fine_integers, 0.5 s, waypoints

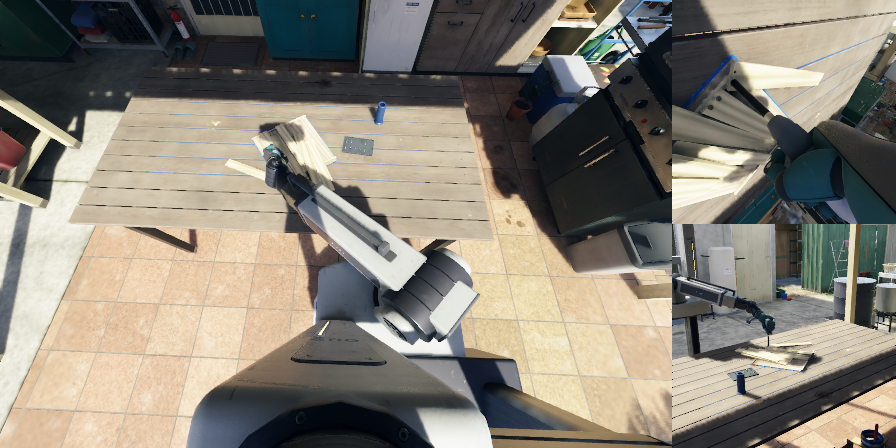R 601 397 146, 87 -36 -33, 21 88 -43, 0, tips 37 65 102, 19 31 73, 5 28 74, -8 26 68, -19 28 64. Base. Camera 9 173 884, 36 1 -93, 3 -100 0
60095,39723,14612,-711,19486,-5794,0,3652,6502,10218,1857,3147,7332,542,2843,7395,-815,2612,6833,-1944,2817,6443,0,0,0

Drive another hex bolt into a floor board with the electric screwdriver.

59929,39850,14339,-791,19415,-5939,0,3340,7140,9841,1953,3022,5659,544,2837,7384,-915,2613,6436,-1575,2886,6065,-11,25,8
